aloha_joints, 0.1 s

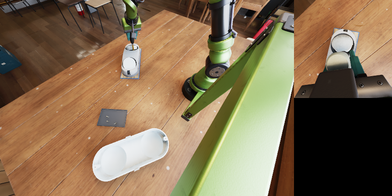R joints -22 24 -16 97 -26 47 35, 505 25 161, 37 -21 -90, -51 -86 0, 34. Camera 21 451 527, 30 -36 -88, -77 -64 0
[-0.390, 0.420, -0.284, 1.689, -0.456, 0.825, 0.615, 0.37]

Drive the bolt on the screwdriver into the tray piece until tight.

[-0.391, 0.421, -0.284, 1.694, -0.455, 0.819, 0.619, 0.00]
